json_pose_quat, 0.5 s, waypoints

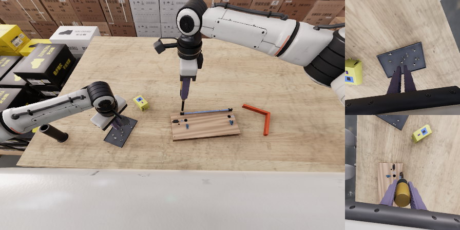R 498 -41 182, 0 0 -100, 100 0 0, 34. L 416 258 34, 10 18 -98, -87 49 0, 9. Base. Camera 138 1 593, 52 1 -86, 1 -100 0
{"right": {"position": [0.498, -0.041, 0.182], "rotation": [0.001, 0.708, 0.706, -0.001], "gripper": 0.034}, "left": {"position": [0.416, 0.258, 0.034], "rotation": [0.090, -0.502, 0.859, 0.052], "gripper": 0.009}, "base": [0.000, 0.000, 0.000]}

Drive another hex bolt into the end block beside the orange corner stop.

{"right": {"position": [0.498, -0.041, 0.183], "gripper": 0.024}, "left": {"position": [0.417, 0.259, 0.032], "rotation": [0.090, -0.502, 0.859, 0.053]}}
